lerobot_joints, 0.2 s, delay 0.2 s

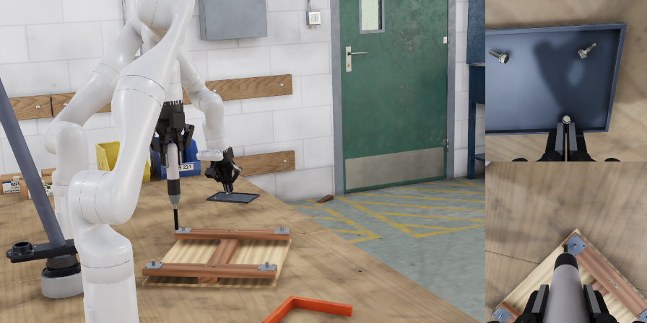R joints 48 41 -32 66 20 78 28, 305 173 238, -1 1 -100, 97 26 0, 32. L joints -23 46 1 97 14 20 149, 583 597 31, 23 21 -95, -68 73 0, 1. Camera -75 -1509 584, 31 93 -21, 94 -33 -5
{"right_j1.pos": 48.0, "right_j2.pos": 40.7, "right_j3.pos": -31.9, "right_j4.pos": 66.2, "right_j5.pos": 20.2, "right_j6.pos": 78.0, "right_j7.pos": 27.5, "right_grip.pos": 37, "left_j1.pos": -23.5, "left_j2.pos": 46.5, "left_j3.pos": 1.2, "left_j4.pos": 96.5, "left_j5.pos": 14.0, "left_j6.pos": 20.2, "left_j7.pos": 149.1, "left_grip.pos": 2}

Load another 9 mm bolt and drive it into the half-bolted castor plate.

{"right_j1.pos": 48.0, "right_j2.pos": 40.7, "right_j3.pos": -31.9, "right_j4.pos": 66.2, "right_j5.pos": 20.2, "right_j6.pos": 78.0, "right_j7.pos": 27.5, "right_grip.pos": 0, "left_j1.pos": -23.5, "left_j2.pos": 46.7, "left_j3.pos": 1.3, "left_j4.pos": 96.6, "left_j5.pos": 14.0, "left_j6.pos": 20.0, "left_j7.pos": 149.0, "left_grip.pos": 18}
